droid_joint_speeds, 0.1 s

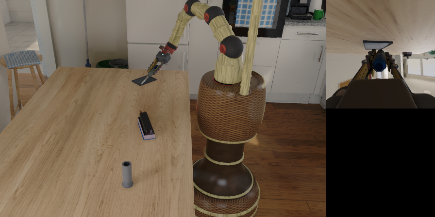R joints 60 54 24 69 53 83 28, 498 -361 51, 46 78 -42, -86 50 -1, 29. Torso joints 189. Base. Camera 329 1735 944, 4 -87 -49, -100 -5 1

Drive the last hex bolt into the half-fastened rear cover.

[0.00, 0.00, 0.00, 0.00, 0.00, 0.00, 0.00, 0.89, 0.000, 0.000, 0.000, 0.00]
